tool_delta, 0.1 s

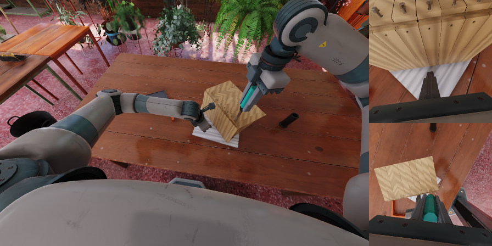R 233 363 309, 1 100 0, 12 0 -99, 28. L 141 628 374, 46 86 23, 46 0 -89, 0. Base. Camera 650, 0 85 53, 100 0 0

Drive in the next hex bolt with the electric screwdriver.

R501499489500499500472 L494500510500498500500 B500500500
